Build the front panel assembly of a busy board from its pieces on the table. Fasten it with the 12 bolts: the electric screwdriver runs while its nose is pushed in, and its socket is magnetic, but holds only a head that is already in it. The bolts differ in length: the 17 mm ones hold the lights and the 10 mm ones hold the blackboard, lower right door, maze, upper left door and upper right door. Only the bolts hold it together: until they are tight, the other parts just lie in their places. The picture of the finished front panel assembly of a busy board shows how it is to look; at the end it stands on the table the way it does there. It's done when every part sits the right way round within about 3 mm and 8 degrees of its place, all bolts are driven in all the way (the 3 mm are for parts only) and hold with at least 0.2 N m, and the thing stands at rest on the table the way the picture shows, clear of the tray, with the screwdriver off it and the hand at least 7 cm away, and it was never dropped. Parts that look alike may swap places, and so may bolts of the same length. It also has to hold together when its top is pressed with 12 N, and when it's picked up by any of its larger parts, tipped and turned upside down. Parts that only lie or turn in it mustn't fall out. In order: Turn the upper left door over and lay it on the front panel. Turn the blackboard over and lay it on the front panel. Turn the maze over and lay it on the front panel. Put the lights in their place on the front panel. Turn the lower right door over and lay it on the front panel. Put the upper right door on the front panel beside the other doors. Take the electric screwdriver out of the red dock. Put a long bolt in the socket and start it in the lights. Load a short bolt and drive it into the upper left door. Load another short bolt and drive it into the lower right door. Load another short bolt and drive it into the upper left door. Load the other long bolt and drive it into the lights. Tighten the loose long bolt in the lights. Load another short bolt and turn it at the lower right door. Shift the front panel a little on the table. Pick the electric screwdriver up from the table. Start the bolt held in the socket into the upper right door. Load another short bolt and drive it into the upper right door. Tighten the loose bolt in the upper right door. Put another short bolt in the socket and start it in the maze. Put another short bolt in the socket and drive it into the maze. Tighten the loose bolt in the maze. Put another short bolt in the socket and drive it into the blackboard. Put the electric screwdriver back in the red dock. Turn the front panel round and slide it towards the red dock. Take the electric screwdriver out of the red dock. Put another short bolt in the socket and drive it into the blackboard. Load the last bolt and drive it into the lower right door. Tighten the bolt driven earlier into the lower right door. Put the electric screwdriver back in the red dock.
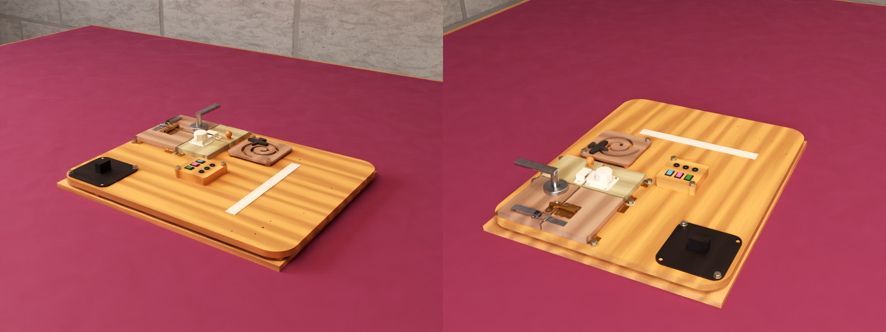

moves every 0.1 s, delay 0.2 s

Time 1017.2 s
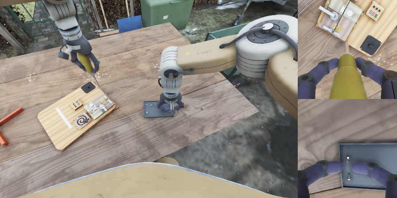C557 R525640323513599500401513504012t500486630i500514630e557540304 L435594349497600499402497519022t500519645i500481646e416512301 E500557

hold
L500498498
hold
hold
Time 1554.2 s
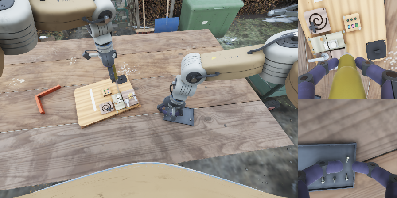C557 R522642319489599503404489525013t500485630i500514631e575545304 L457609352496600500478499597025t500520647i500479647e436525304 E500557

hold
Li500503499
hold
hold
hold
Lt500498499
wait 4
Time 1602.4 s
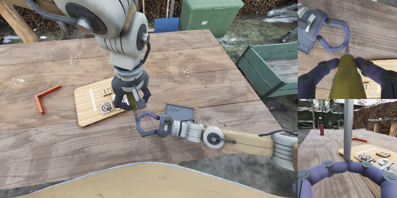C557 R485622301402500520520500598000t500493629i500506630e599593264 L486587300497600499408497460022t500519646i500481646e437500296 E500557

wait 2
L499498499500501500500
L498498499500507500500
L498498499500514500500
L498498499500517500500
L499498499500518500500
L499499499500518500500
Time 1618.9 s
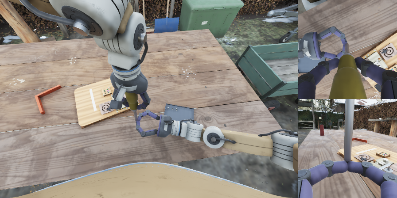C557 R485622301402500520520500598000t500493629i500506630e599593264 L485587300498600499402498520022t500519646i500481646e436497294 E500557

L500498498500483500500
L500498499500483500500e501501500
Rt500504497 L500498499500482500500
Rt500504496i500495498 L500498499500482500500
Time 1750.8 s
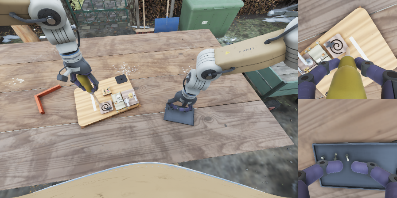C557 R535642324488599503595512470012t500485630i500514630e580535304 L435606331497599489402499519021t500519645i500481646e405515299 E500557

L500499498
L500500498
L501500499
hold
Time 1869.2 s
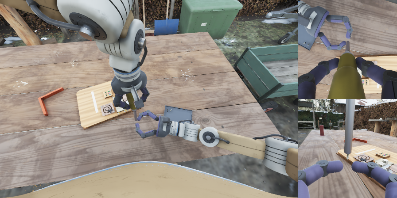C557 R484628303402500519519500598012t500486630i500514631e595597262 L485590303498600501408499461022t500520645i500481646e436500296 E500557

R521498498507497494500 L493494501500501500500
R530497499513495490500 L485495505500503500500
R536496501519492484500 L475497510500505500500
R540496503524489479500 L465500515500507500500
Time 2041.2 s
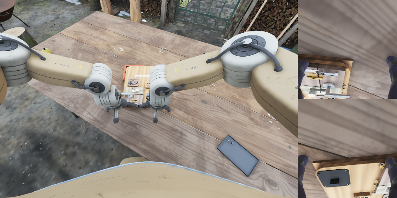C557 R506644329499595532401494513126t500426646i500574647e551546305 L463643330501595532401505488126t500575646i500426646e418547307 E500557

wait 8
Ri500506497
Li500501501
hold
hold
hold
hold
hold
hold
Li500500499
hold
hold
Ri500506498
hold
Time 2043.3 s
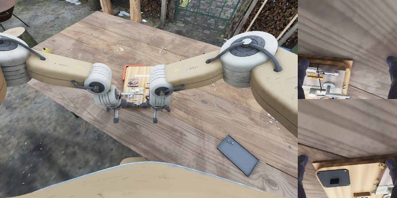C557 R506644329499595532401495513126t500426646i500574646e551546305 L463643330501595532401505488126t500575646i500426646e418547307 E500557

Li500501501
hold
hold
hold
hold
hold
Li500501501
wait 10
Li500501500
R502499516 L498499515
R503499517 L498499516
R503499518 L498499517
Ri500505498
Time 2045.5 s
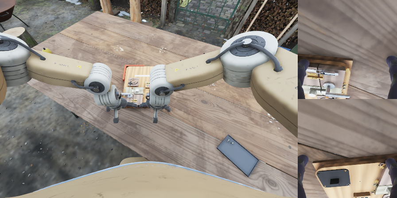C557 R506644330499595531401495513126t500426646i500574647e551546305 L463643330501595532401505488126t500575646i500426647e418547307 E500557

L498500517
hold
hold
hold
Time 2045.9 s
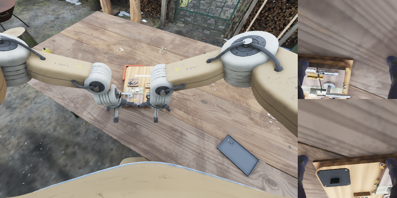C557 R507644330499595531401495513126t500426646i500574647e551546305 L463643330502595532401506489126t500575646i500425646e418547308 E500557

hold
Ri500504498 L498499513
hold
Ri500504498
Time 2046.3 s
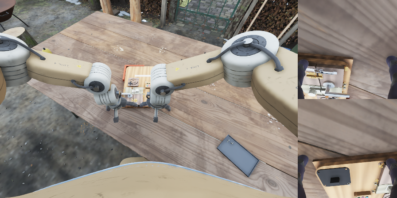C557 R507644330499595532401494513126t500426646i500575646e551546305 L463643330502595532401506489126t500575646i500425646e418547307 E500557

hold
Ri500503499 Li500503502
hold
hold
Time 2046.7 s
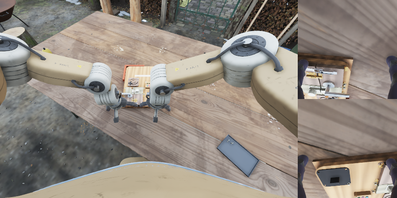C557 R507644330499595532401494514126t500426646i500575646e551546305 L463643330502595532401506488126t500575646i500425646e418547307 E500557

hold
Li500504501
hold
hold
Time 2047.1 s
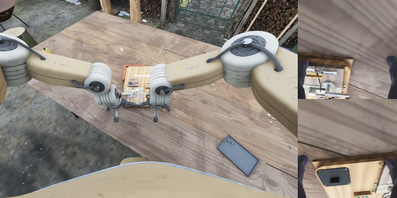C557 R507643330499595532401494514126t500426646i500574646e551546305 L463643330502595532401506488126t500575646i500425647e418547307 E500557

hold
hold
hold
Ri500503500 Li500504502
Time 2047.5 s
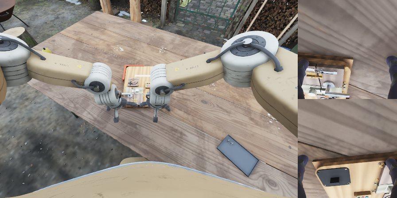C557 R507644330499595532401494514126t500426646i500574646e551546305 L463643330502595532401506488126t500575646i500425646e418547307 E500557

hold
hold
Ri500502499 Li500505502
hold
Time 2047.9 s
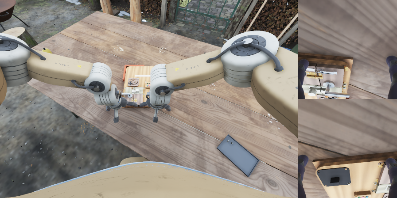C557 R507643330499595532401494514126t500426646i500574647e551546305 L463643330502595532401506488126t500575646i500425647e418547307 E500557

hold
Ri500503498
hold
hold
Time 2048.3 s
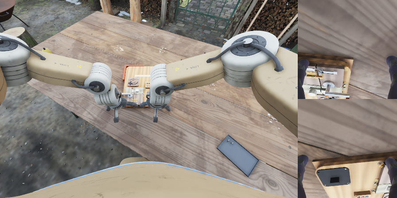C557 R507643330499595532401494514126t500426646i500574647e551546305 L464643330502595532401506488126t500575646i500426647e418547307 E500557

hold
hold
hold
Ri500502499
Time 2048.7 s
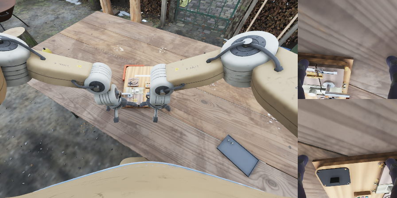C557 R507643330499595532401494514126t500426646i500574646e551546305 L464643330502595532401506488126t500575646i500426647e418547307 E500557

hold
hold
hold
Ri500502500
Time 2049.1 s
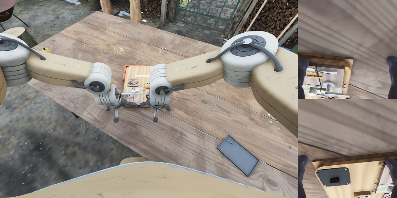C557 R507644330499595532401494514126t500426646i500574646e551546305 L464643330502595532401506488126t500575646i500426647e418547307 E500557

hold
Li500505502
hold
hold
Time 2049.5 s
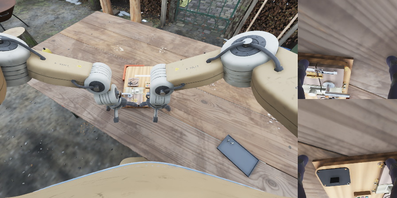C557 R507643330499595532401494514126t500426646i500574647e551546305 L463643330502595532401506488126t500575646i500426647e418547307 E500557

hold
Li500506502
hold
hold
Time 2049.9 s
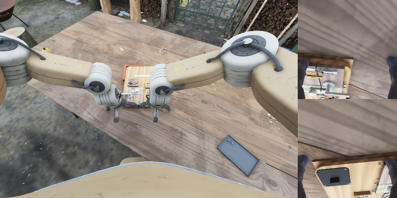C557 R507643330499595532401494514126t500426646i500574647e551546305 L464643330502595532401506488126t500575646i500426647e418547307 E500557

hold
hold
hold
hold
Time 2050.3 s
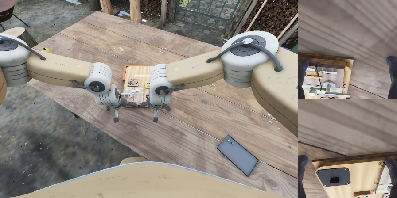C557 R507643330499595532401494514126t500426646i500574647e551546305 L464643330502595532401506488126t500575646i500426647e418547307 E500557

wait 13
Ri500502499
hold
hold
hold
hold
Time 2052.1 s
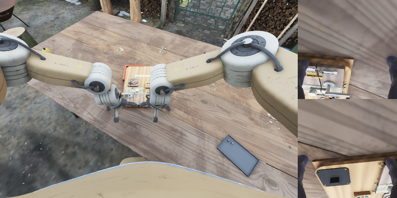C557 R507643330499595532401494514126t500426646i500574646e551546305 L464643330502595532401506488126t500575646i500426647e418547307 E500557

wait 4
Li500506502
R502499514503510500500 L497499513502490500500
R502499513 L497499512
R503499511 L497499509
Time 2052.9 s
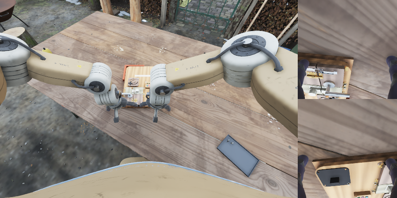C557 R507643330499595532401494514126t500426646i500574646e551546305 L464643330502595532401506488126t500575646i500426646e418547307 E500557

R503499509 L497499507
R502499507 L497499505
R502498505i500501500 L497499502
R502498502 L497498500
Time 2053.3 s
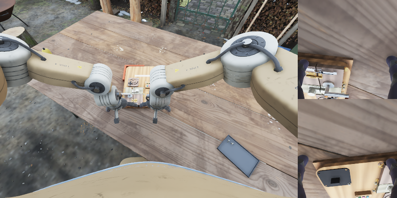C557 R507644329499594533401494515126t500426646i500575646e551546304 L463643329501595532401506487126t500575646i500425646e418547306 E500557

R502497501e495497499 L496495499i500507503
R503493499i500499501 L496491498
R503489498i500498501 L494486496t500499500
R504484497i500497501 L491482495500498501500i500504501
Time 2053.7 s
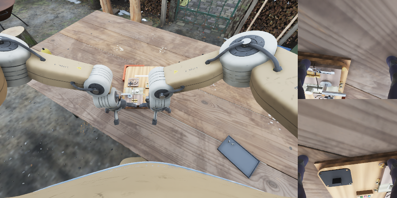C557 R507643327501594534402494518126t500426646i500577646e551546303 L463643327500594533402506483126t500575646i500429648e418547305 E500557

R501483498499501500500t500502501i500496502 L486482493498504503500t500495500i500502499
R495486500495494501500t500510503i500485504 L476483490496513505500i500500498
R487491507490487501500t500519505i500472506 L466483490493520507500t500489500i500507498
R479495514484480500500t500529505i500455504 L460483490491525508500t500495501i500506501e463477489
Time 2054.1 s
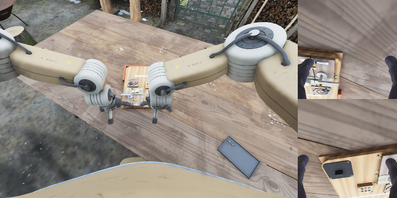C557 R508638326501594533402494520126t500426646i500574647e551542303 L459637325499595532401504484123t500573647i500433649e414542305 E500557

R475497518482477498500t500525502i500461500 L456482490490528508500t500485503i500522503
R481496512488484499500t500523499i500464495 L454482489490531507500t500474502i500539500
R492496504496493500500t500484495i500519495 L459485489491528505500t500465499i500551494
Rt500486495i500529496 L477490493494516503500t500470495i500542489
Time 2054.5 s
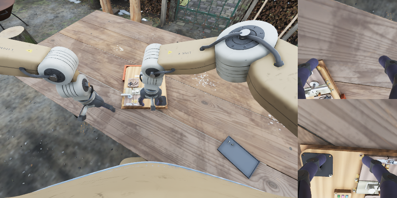C557 R498637332496599510400497492055t500457652i500529652e545541301 L440629321498598521403493525095t500558649i500447650e399533300 E500557

R503499499500500500500t500484496i500533497 Lt500514497i500475498
Ri500516497 Lt500524499i500461502
Rt500498499
L500499499500500500500
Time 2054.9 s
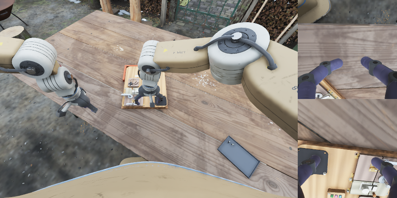C557 R498636333496600508401496489090t500445647i500552648e542541300 L431626319499599514411492545049t500539647i500473647e389529295 E500557

hold
hold
hold
hold
hold
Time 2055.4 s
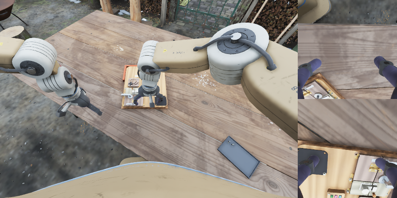C557 R497636332496600508401497489096t500444646i500556647e542541300 L431626319499599514411493545090t500554646i500447647e389529294 E500557

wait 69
R502496499t500503500i500497500 L499497499t500492500i500505500
R502490498 L496493500500499500500
R506485497500499500500 L490486501499498500500t500494500i500505500
R515481494500496500500 L482479503498497500500t500499500i500505500
R527480492500493499500 L475472504498495500500
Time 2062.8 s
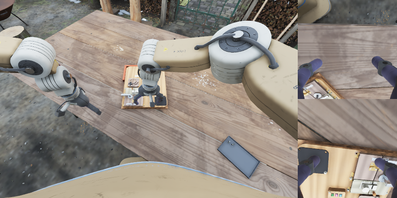C557 R498635332496600508401497489092t500446646i500554646e542540300 L430625319499599514410493544081t500548646i500450647e388529294 E500557

R539486489499490498500 L472468505497494500500e484481483
R546492487499488498500 L471467505497495500500t500499500i500506500
R549494487499487499500e543486504 L470466505497495500500t500492500i500515499
R550494487498487498500 L468465505497494500500t500500499i500498500
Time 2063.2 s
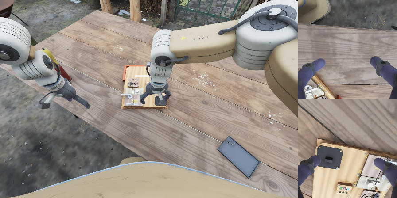C557 R508628330496600508402498480090t500447646i500553647e555533304 L420615321498599510408495538076t500547646i500455647e381522287 E500557

R550495486498487498500 L468466506497494500500t500502500e495482486
R550497486498487498500e542492495 L469468505496494500500t500505500i500490500
R550495486499487498500 L470465505497494500500e502480490
R551493486499487498500 L470465505497494500500t500502500i500497500
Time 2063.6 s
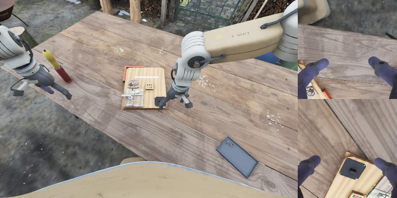C557 R526628325497600506407500463090t500447646i500553647e575530304 L408604323499600506405497532067t500544646i500460647e375516280 E500557

R550494486498487498500 L472468504497495500500e508480497
R550495487498487499500 L476474503498496501500e510481499
R550495487498487499500 L483480503499497501500
R548495487498487498500e539501479 L491488501499498501500
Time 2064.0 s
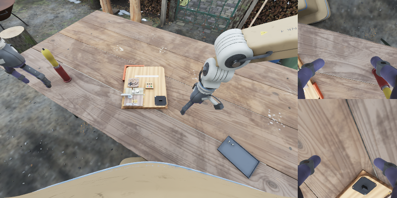C557 R547624319498600504416501446090t500447646i500553647e593523300 L395589326500600502403500523078t500548646i500453647e376507275 E500557

R545495487498488498500
R540495489499490499500 L499498499
R529496492499493499500e522505484
R518497495499495499500
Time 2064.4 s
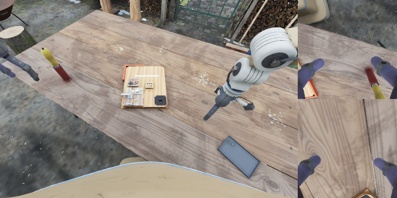C557 R570622312499600501430500429090t500447646i500553647e611522290 L388581327500600500402500520079t500548646i500453647e378502275 E500557

R508498498
R502499499
hold
hold
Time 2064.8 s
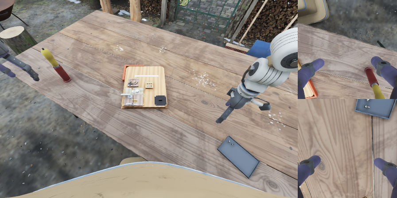C557 R579621310500600500435500424090t500447646i500553647e617523284 L388581327499600500402500520079t500548646i500453647e377503275 E500557

hold
hold
B501503497
B505513491
B511525482
